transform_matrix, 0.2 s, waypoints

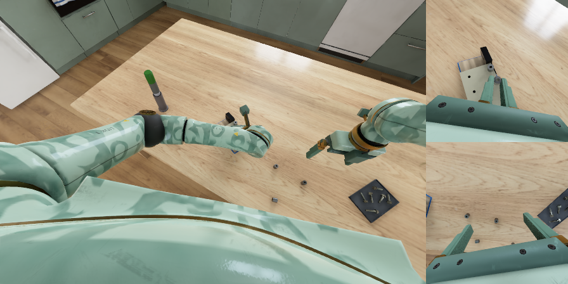R 373 -321 141, 0 0 -100, 0 -100 0, 110. L 479 -40 71, 67 13 -73, 20 -98 1, 15. Base. Camera 126 12 602, 45 9 -89, 19 -98 0
right matrix: 1.000 0.001 0.000 0.373 0.001 -1.000 -0.001 -0.321 0.000 0.001 -1.000 0.141; gripper: 0.110
left matrix: 0.714 0.203 0.670 0.479 0.154 -0.979 0.132 -0.040 0.683 0.009 -0.731 0.071; gripper: 0.015
base: 0.000 0.000 0.000

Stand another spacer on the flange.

right matrix: 1.000 0.001 0.000 0.373 0.001 -1.000 -0.001 -0.320 0.000 0.001 -1.000 0.141
left matrix: 0.693 0.185 0.696 0.480 0.137 -0.983 0.125 -0.043 0.708 0.008 -0.707 0.061; gripper: 0.000
